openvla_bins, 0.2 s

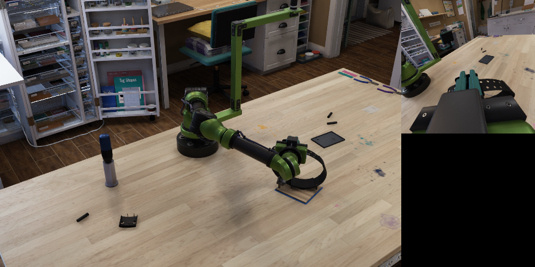R 302 25 1492, 25 -33 91, 97 13 -21, 10. Camera 1757, -3 -86 -52

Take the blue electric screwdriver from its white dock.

128 126 127 128 128 128 27
